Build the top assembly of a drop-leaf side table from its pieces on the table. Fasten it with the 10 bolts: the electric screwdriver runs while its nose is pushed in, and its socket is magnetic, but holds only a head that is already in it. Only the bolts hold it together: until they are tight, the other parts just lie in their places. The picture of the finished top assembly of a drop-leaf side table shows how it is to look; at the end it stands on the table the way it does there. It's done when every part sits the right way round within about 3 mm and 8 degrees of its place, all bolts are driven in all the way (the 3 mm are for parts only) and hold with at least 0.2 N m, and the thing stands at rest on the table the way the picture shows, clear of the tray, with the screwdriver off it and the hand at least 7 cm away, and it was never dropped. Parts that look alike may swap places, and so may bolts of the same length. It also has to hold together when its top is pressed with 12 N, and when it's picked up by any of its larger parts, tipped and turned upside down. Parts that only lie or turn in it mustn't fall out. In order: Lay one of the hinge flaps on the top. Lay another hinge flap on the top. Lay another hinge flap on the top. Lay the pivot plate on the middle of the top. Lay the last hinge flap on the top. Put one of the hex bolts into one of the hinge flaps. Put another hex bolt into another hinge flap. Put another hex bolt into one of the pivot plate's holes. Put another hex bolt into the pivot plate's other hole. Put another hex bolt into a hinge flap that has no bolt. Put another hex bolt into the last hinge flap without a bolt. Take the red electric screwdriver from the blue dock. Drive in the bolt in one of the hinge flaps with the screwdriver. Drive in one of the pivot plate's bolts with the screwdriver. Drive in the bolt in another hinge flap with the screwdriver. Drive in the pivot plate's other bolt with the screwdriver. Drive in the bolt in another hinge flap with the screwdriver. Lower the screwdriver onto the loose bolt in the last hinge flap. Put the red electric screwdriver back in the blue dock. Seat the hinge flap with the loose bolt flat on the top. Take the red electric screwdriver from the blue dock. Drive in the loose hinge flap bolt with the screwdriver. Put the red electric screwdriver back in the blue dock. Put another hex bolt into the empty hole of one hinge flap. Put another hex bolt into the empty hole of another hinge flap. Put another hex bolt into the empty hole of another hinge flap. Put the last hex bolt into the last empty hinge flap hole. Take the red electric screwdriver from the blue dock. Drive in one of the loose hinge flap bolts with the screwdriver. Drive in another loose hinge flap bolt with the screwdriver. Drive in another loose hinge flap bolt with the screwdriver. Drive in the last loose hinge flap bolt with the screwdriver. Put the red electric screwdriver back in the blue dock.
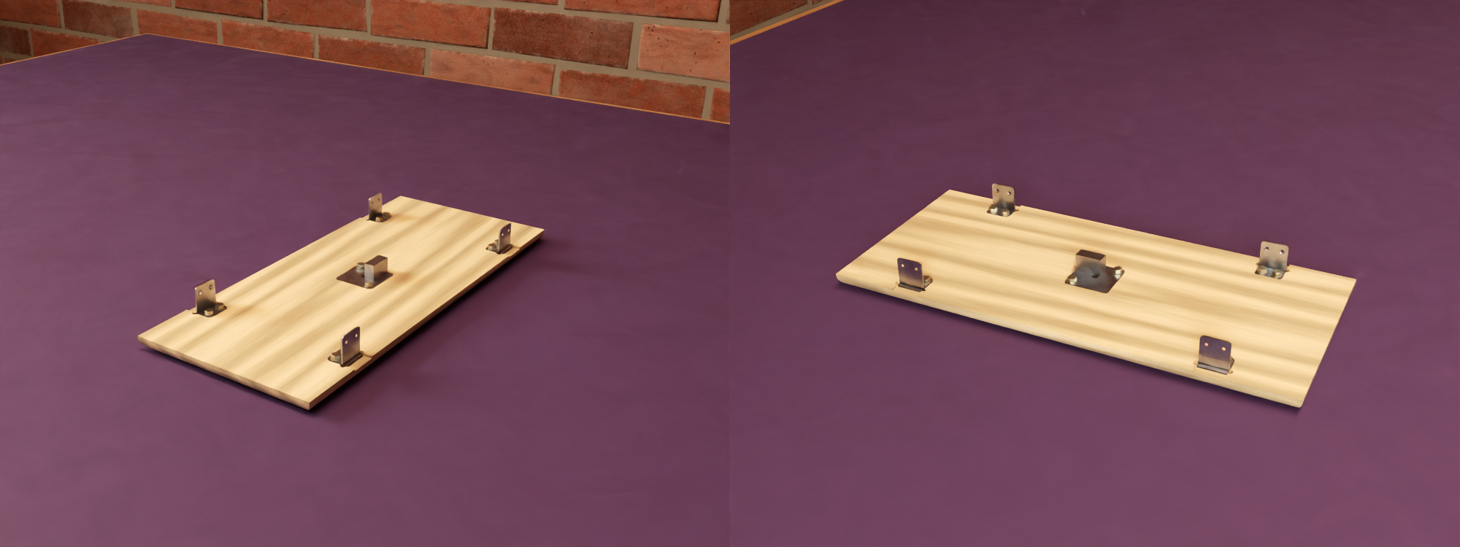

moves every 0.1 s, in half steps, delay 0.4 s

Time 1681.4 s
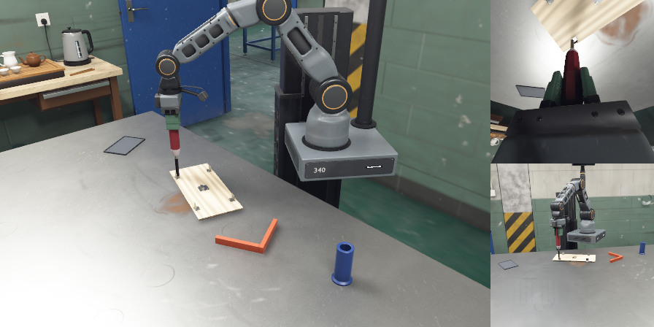C526 R442623566498600501504501400029e518535572

R502500501
R502498501
R502498501
hold
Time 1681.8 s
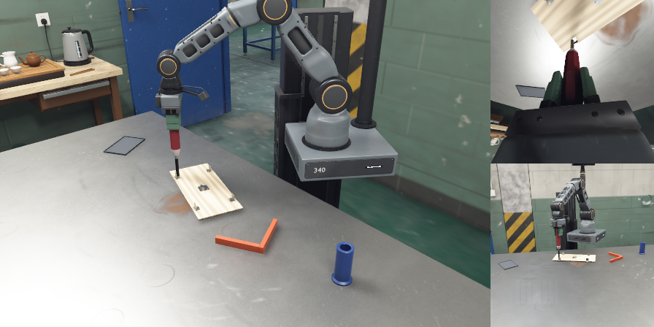C526 R442623566498600500504500400029e519535572

hold
hold
hold
hold
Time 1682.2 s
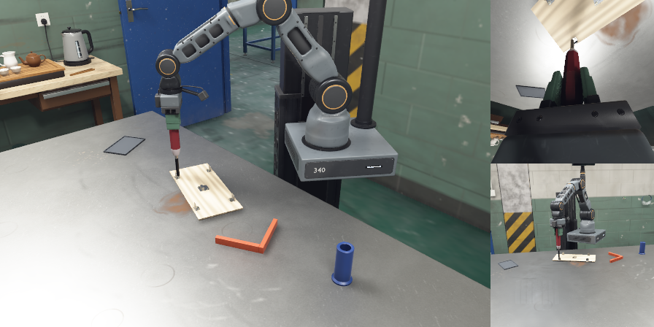C526 R442623566498600500504500400029e518535572

hold
hold
hold
hold
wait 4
